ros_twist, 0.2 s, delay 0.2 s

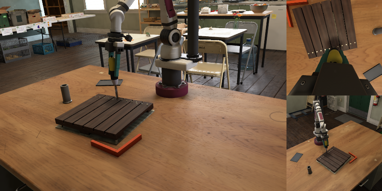R 305 -106 179, 19 -4 -98, -17 -99 0, 33. Camera 1049 673 506, -71 -59 -38, -62 78 -7

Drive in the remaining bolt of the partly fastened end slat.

twist: {linear: {x: -0.001, y: -0.002, z: 0.031}, angular: {x: 0.00, y: 0.00, z: 0.00}}
gripper: {position: 0.000}
